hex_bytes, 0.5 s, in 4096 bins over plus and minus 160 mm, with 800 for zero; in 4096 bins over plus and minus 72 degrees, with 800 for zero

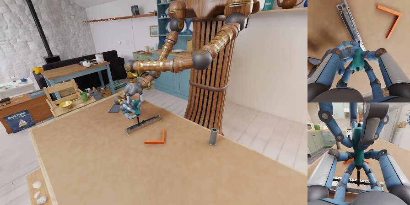R -169 597 929, 64 -1 -77, -54 70 -46, 35, tips 0 -30 178, 30 1 178, 2 25 178, -25 -2 177. L -165 531 925, -2 100 1, 82 2 -57, 29, tips 0 22 178, 24 -2 177, -2 -26 177, -24 1 178. Base. Camera 737, -4 49 87, 100 7 0

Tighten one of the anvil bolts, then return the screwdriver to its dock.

8027FF80B800800800E5380D80C7F47FF7E47FE7F27FF8007FF8138018007F8802800800800ED77E67D67CC80983A8178097F182780B8197F3800800800
